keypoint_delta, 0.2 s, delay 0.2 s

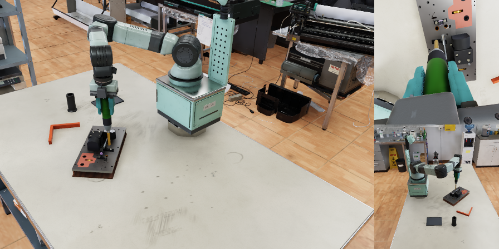R -277 692 1145, 0 100 0, -100 0 3, 35. Camera 933, 3 54 84, 100 -5 0

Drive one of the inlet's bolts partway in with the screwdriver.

R493493458490501500508501499
